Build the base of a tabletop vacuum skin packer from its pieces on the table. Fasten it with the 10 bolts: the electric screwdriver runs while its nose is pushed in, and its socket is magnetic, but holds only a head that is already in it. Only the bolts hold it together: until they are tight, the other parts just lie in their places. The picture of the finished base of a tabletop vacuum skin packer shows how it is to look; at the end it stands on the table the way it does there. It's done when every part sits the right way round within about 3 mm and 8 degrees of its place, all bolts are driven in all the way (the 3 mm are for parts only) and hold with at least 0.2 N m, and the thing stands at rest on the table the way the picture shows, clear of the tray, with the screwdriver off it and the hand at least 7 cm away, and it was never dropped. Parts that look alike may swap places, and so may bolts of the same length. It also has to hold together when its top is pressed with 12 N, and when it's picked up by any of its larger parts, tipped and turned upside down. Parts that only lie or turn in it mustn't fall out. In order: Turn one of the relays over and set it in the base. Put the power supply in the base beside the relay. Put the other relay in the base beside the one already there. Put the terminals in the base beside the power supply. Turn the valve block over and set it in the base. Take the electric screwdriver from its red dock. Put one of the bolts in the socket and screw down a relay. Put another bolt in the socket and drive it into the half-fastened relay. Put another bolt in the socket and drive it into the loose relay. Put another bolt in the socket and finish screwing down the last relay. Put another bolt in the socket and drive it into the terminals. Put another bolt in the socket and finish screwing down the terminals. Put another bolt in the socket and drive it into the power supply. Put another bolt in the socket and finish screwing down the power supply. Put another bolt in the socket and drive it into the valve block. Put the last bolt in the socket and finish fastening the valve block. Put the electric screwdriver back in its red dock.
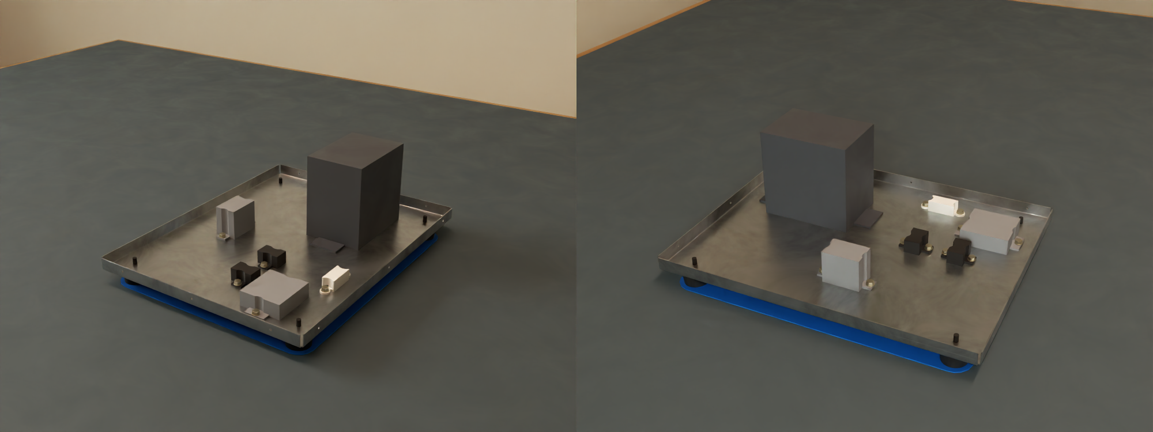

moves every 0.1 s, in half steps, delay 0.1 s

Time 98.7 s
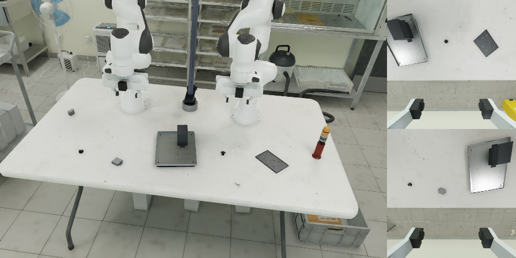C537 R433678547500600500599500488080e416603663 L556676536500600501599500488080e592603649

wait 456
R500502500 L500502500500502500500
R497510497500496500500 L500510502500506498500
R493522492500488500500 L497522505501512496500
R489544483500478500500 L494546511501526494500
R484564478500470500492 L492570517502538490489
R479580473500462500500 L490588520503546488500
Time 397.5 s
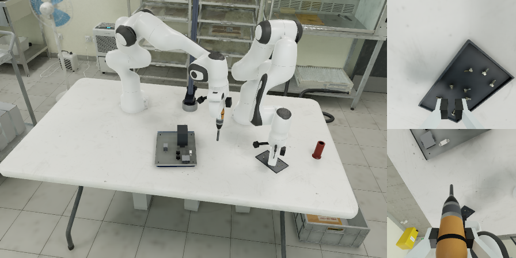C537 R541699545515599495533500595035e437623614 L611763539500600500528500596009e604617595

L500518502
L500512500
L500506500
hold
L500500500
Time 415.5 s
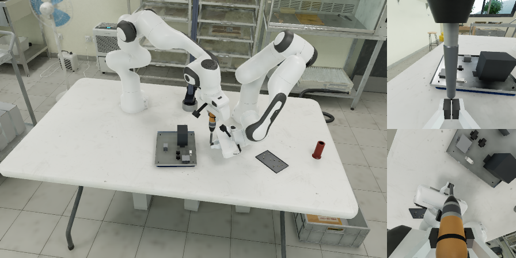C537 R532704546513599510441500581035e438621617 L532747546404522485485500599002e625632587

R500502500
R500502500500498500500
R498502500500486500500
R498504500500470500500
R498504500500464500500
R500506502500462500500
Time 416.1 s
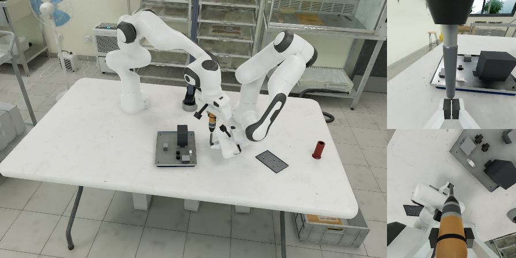C537 R532704546511599512427500568035e438622616 L532747546404522485485500599002e624632587

R500504502500462500500
R500504502500462500500
R500504500500464500500
R498504500500464500500
R498502500500462500500
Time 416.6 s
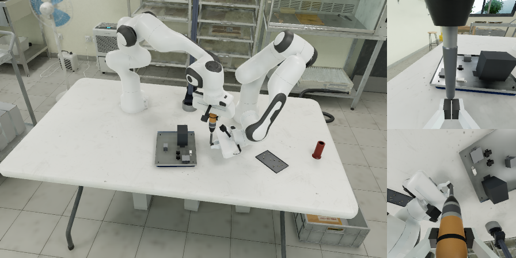C537 R532704546506599515408500539035e439624613 L532747546404522485485500599002e624632587

R500504500500462502500
R500504502500462502500
R500504502500462500500
R498504500502462500500
R498504500502464500500
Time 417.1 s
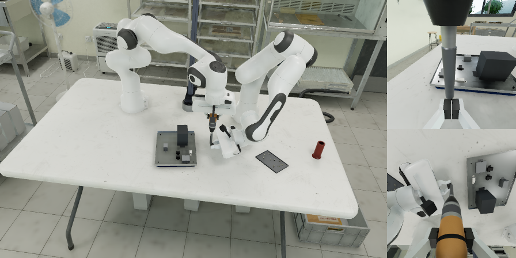C537 R532704546501599516400500507035e440626611 L532747546404522485485500599001e624632587

R498504500500464500500
R500502502500464500500
R500504500500476502500
hold
R498504500500500500500
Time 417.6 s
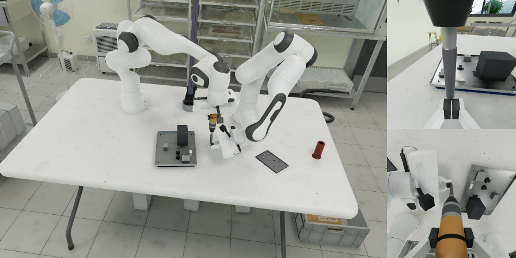C537 R532705546496599516402499478035e441628609 L532747546404522485485500599002e624632587

hold
hold
hold
Re495504493
hold
hold
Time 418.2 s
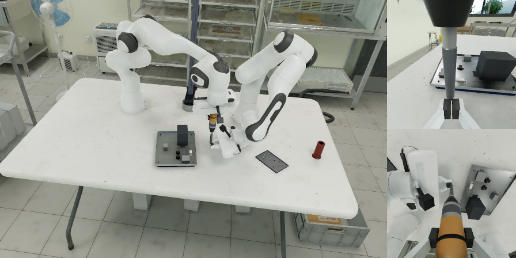C537 R532704546496599516402500479035e440629608 L532747546404522485485500599002e624632587

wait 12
R500502500
R500498500
R500498502
hold
R499500504
hold
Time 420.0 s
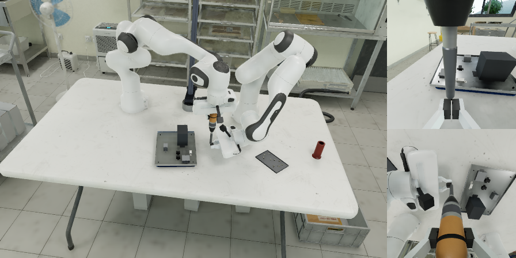C537 R532704546496599516402500479035e439628609 L532747546404522485485500599002e624632587

R500502502
hold
R500500500
hold
R500502500500506500500
R502502500500520500500
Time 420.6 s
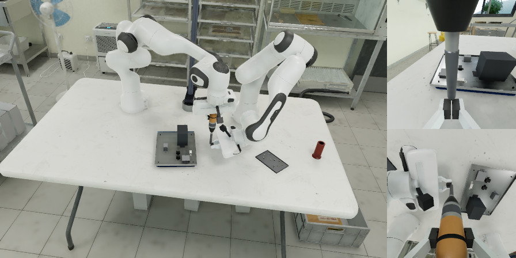C537 R532705547496599516402500479035e439628609 L532747546404522485485500599002e625632587

R500504500502532500500
R500504500500538500500
R500504500500538500500
R502502500500536500500
R502502500500536500500
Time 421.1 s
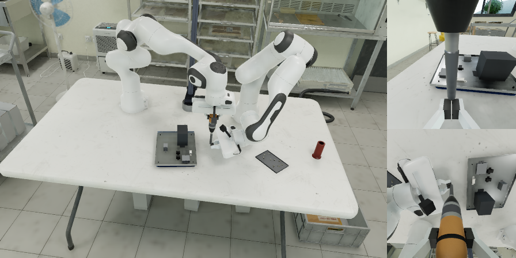C537 R532705546501599516401500511035e439626610 L532747546404522485485500599002e625632587

R502502500500538500500
R500504500500538500500
R500502500500536500500
R500502500500536500500
R502502500500536500500
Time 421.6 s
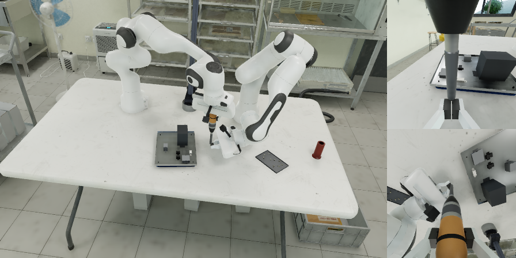C537 R532705546507599515411500545035e438624613 L532747546404522485485500599001e624632587

R502502500500536500500
R500502500500538500500
R500502500500538500500
R500502498500536500500
R500502500500530500500
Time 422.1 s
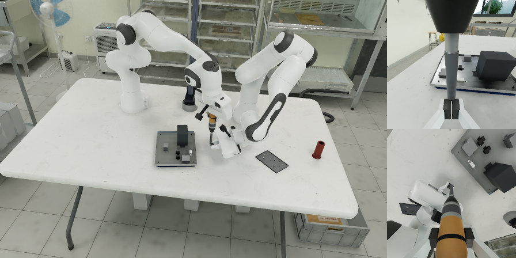C537 R532705546512599511432500574035e438622615 L532747546404522485485500599001e624632587

R500502500500516500500
hold
hold
R500502500500500500500
hold
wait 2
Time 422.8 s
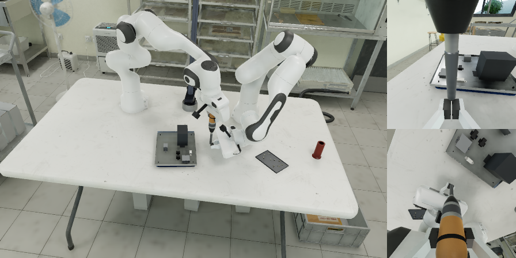C537 R532705546513599510441500581035e438621616 L532747546404522485485500599002e624632587

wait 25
R500500500
R500498500
R500496500
R500494500
hold
hold
hold
hold
hold
hold
hold
R500494500
hold
hold
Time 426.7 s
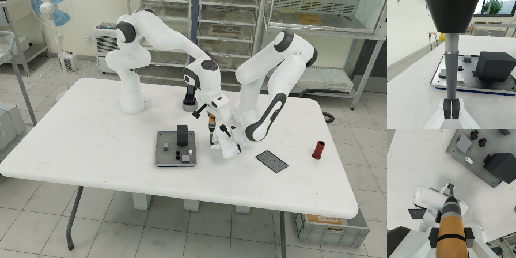C537 R532705546513599510441500581035e438621616 L532746546404522485485500599002e624632587

hold
hold
Re495502495
hold
R500496500
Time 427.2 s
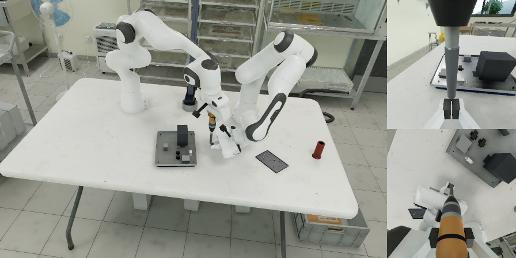C537 R532704546513599510441500581035e437621616 L532747546404522485485500599002e624632587

hold
hold
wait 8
R500500500
R500502500
hold
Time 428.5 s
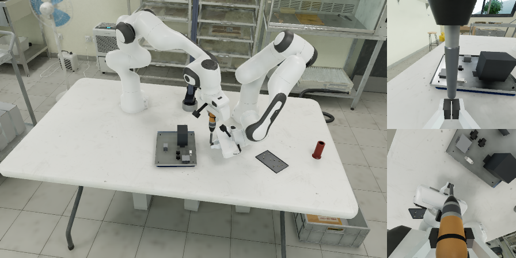C537 R532704546513599510441500581035e437622616 L532746546404522485485500599002e624632587

R500500500
R500500500500494500500
R500502500500480500500
R500502500500466500500
R498500500500462500500
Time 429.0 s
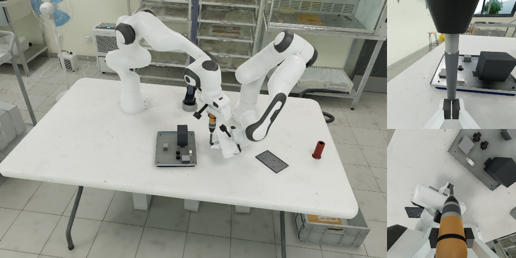C537 R532705546511599512430500571035e437623614 L532747546404522485485500599002e624632587

R500502500500462500500
R500504502500464500500
R500504502500464500500
R498504500500462500500
R498504500500462500500
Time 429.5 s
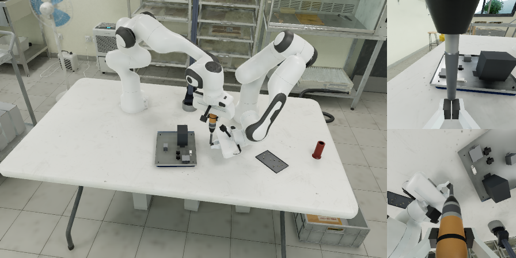C537 R532705546506599515409500542035e438625611 L532747546404522485485500599002e624632587

R498504500500464500500
R498504500500464500500
R500504500500462500500
R500502502500462500500
R500502502500464500500
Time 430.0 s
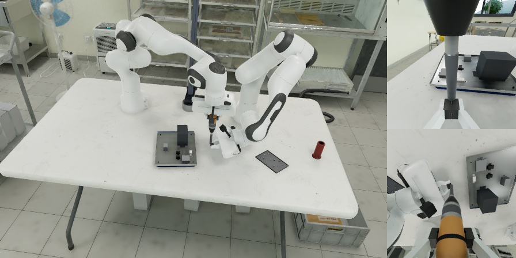C537 R532706546501599516400500507035e438627609 L532747546404522485485500599001e624632587

R500502502500464500500
R500504500502462500500
R500504500502468500500
R500502500500484500500
R500502502
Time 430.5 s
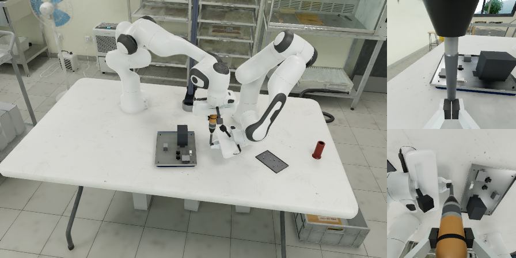C537 R532706546496599516402499478035e439629607 L532747546404522485485500599001e624632587

hold
hold
hold
hold
hold
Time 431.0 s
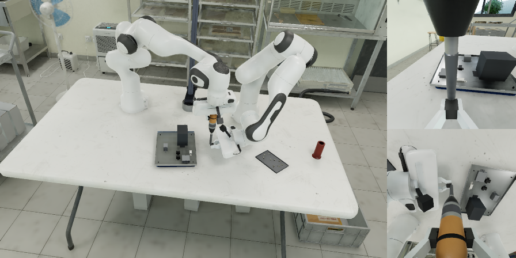C537 R532706546496599515402499479035e439629608 L532747546404522485485500599000e624632587

hold
hold
hold
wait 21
R502500500
R500500500500500500500 L500500500
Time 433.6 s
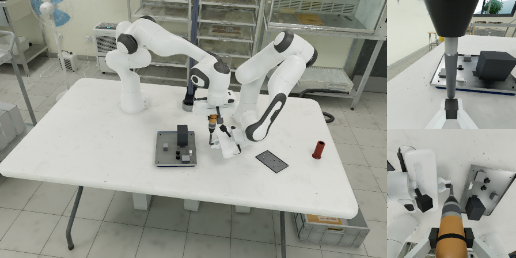C537 R532706546495599515402498479035e439629608 L532747546404522485485500599000e625632587

hold
hold
hold
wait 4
R500498500
R500492500
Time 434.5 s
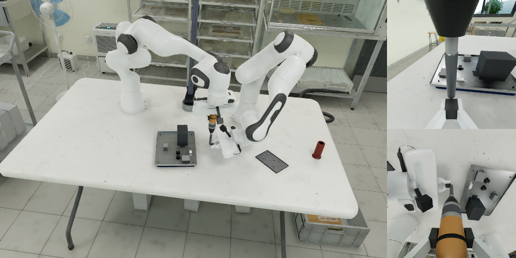C537 R532706546495599515402498479035e439629608 L532747546404522485485500599000e625632587

R500484500
R500474498
R500462500
R500458500
R502462500
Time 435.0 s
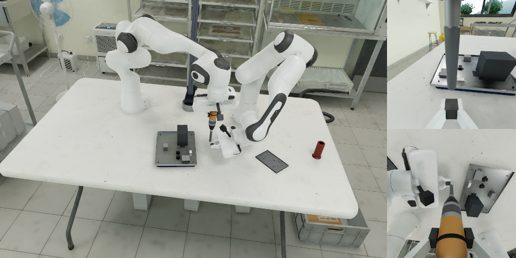C537 R532699546495599515402499479035e439627609 L532747546404522485485500599000e625632587

R500472500
hold
hold
R500500500
hold
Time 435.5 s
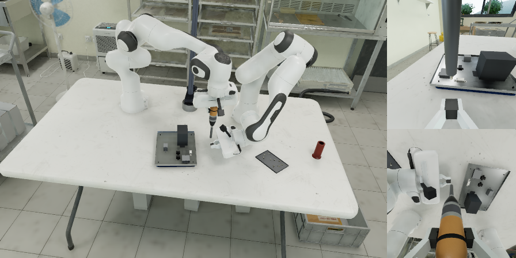C537 R532695546495599515402498479035e439627610 L532747546404522485485500599000e625632587

hold
hold
hold
hold
hold
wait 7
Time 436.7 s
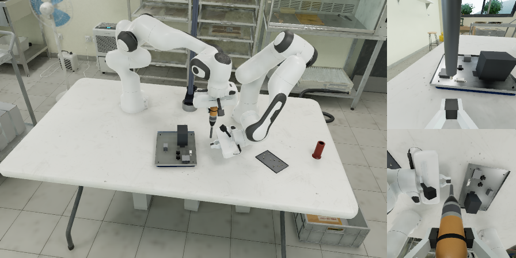C537 R532695546495599515402498479035e439627610 L532747546404522485485500599000e625632587

hold
hold
hold
hold
hold
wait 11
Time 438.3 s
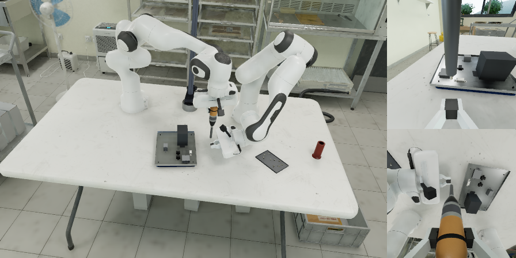C537 R532695546495599515402498479035e439627610 L532747546404522485485500599000e625632587

hold
hold
hold
hold
hold
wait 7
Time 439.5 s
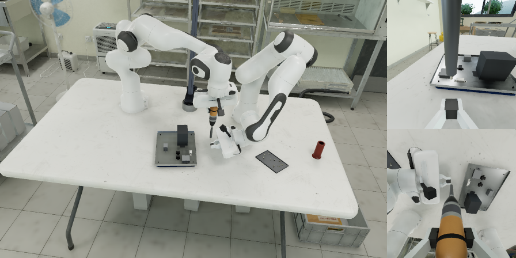C537 R532695546495599515402498479035e439627610 L532747546404522485485500599000e625632587

hold
hold
hold
hold
hold
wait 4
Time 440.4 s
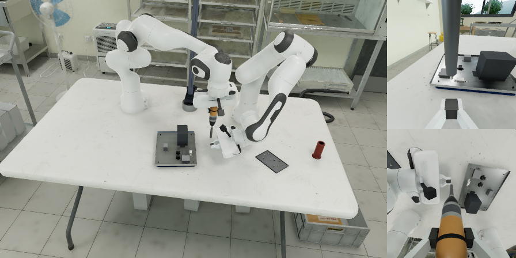C537 R532695546495599515402498479035e439627610 L532747546404522485485500599000e625632587

hold
hold
hold
hold
hold
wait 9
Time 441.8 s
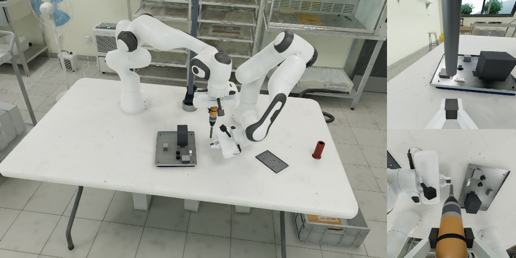C537 R532695546495599515402498479035e439627610 L532747546404522485485500599000e625632587

hold
hold
hold
hold
hold
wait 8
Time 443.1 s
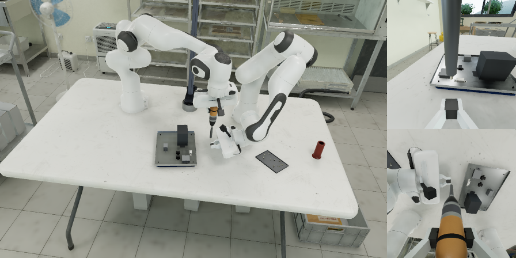C537 R532695546495599515402498479035e439627610 L532747546404522485485500599000e625632587

hold
hold
hold
hold
hold
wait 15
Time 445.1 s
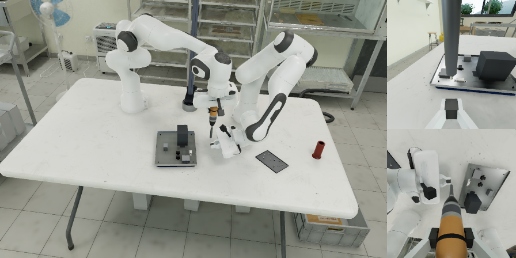C537 R532695546495599515402498479035e439627610 L532747546404522485485500599000e625632587

hold
hold
hold
hold
hold
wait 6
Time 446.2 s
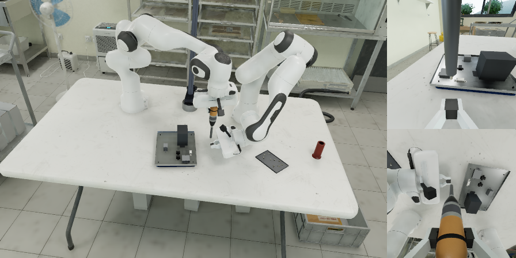C537 R532695546495599515402498479035e439627610 L532747546404522485485500599000e625632587

hold
L500500500500500500514
R500494500 L502500500500500500513
R498492500 L508498502
R492490500 L518496504500502498500
R481490502 L528494504501504496500
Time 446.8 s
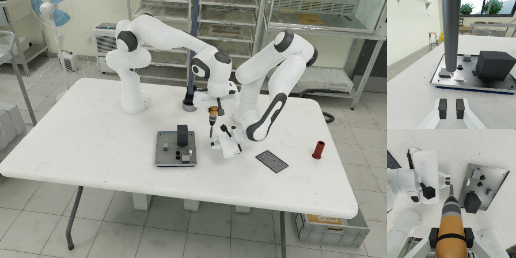C537 R531694547495599515402498479035e438626610 L534746546404523486485500599013e625631588

R460502504 L541496499502512490500
R437518507 L555500493502524480500
R419536507 L566508486499540467500
R412544508502500500500 L574514479497554456497
R410546509502500500500 L581516476492562449507
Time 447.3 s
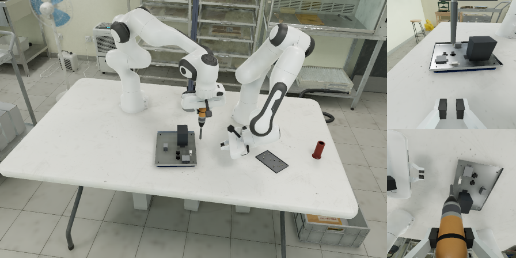C537 R516699548495599515402499478035e431620615 L547747545409540508508500600013e620624593

R412544510 L587518476485566448500
R416542509 L590516482476568448500
R421544508502500500500 L595516488470568449500
R440542505 L595514494465568454500
R460540504 L598516499460568459500
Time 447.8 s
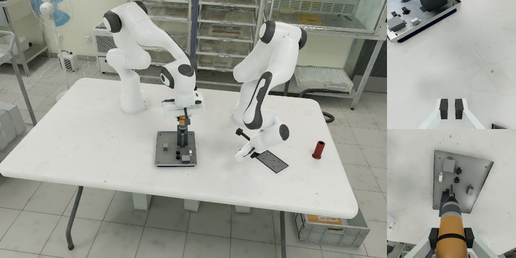C537 R493713550496599517402500478035e423613624 L574752540458582539569500572010e607618595

R481530504 L599516507455568464500
R493518503 L595514514451568469500
R502506502 L588516521452564475500
R502500500 L579518521454560484500
L559522519463546490500
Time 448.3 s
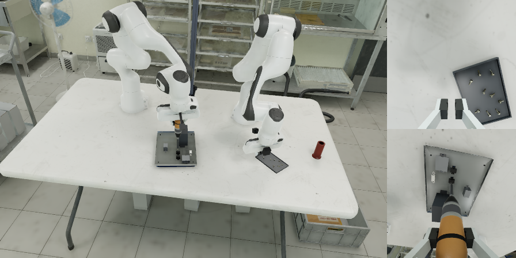C537 R490718551496599516402499478035e422613623 L599756544497599512598501520010e603612604

L538524512475530495500
L517522506486516497500
R500498500 L505516503
hold
hold
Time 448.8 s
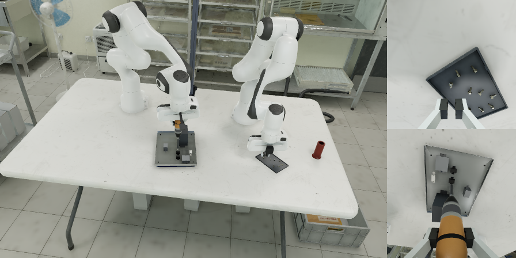C537 R490718551495599516402499478035e422613623 L604761546500600501600500505010e606614601

L502500500
hold
L500500500
hold
hold
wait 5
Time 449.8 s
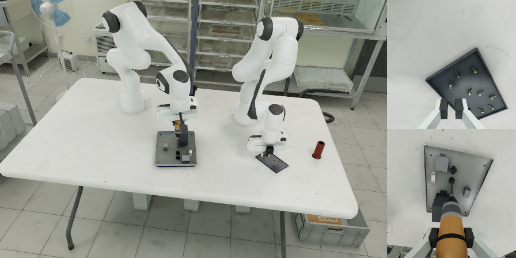C537 R490718551496599516402499478035e422613623 L604761545500600501600500506010e606614601

hold
hold
hold
hold
hold
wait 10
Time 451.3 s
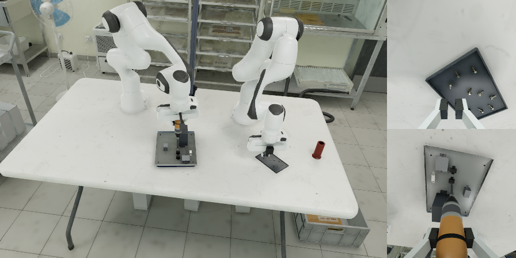C537 R490718551496599516402499478035e422613623 L604761545500600501600500506010e606614601

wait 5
R502500500
R502504502
R501506506
R501506504
R502506500
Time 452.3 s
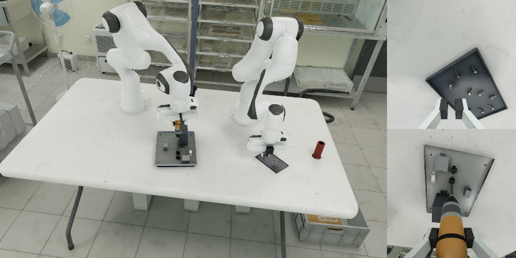C537 R490720552496599517402499478035e422613623 L604761545500600501600500506010e606614601

R500508500
R500508500
R500506500
R500504500
R500504500
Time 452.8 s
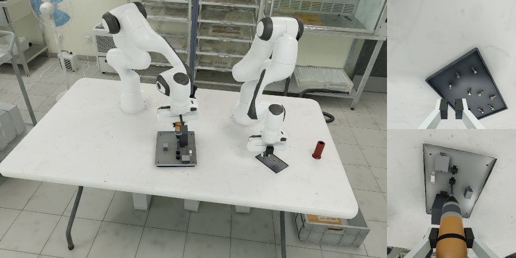C537 R491722552496599517402499478035e422614622 L604761545500600501600500506010e606614601

hold
R500502500
R500502500
R500504500
hold
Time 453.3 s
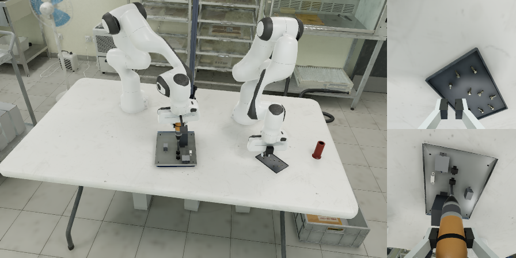C537 R491723552495599517402499478035e422614621 L604761545500600501600500506010e606614601

hold
R498504500
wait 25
R500500500
R500496500
R500494500
hold
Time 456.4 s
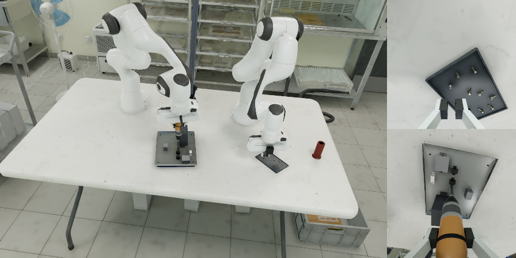C537 R491723552496599517402499478035e422614621 L604761545500600501600500506010e606614601

R498496500
R498500500
hold
R500502500
R500502500
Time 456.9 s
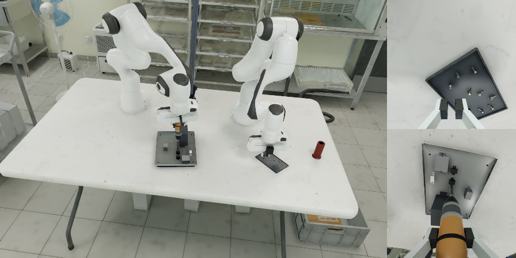C537 R490722552496599516402499478035e422614621 L604761545500600501600500506010e606614601

R500504500
hold
hold
hold
hold
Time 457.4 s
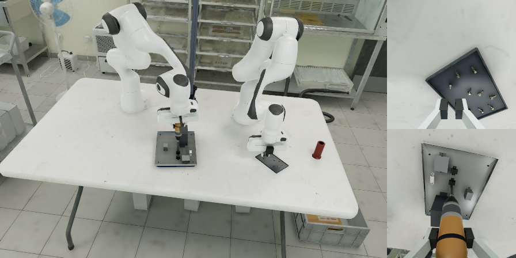C537 R490723552496599516402499478035e422614621 L604761545500600501600500506010e606614601

hold
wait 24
R500500500
R500504500
R500508500
R500510500
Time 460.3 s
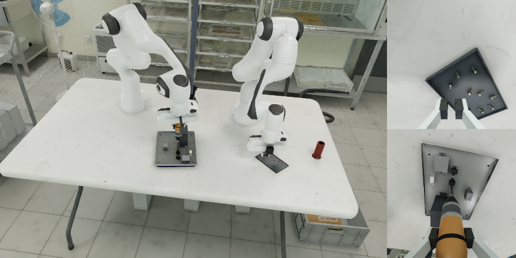C537 R491724552496599516402499478035e422615620 L604761545500600501600500506010e606614601

R500510500
hold
hold
hold
R500508502
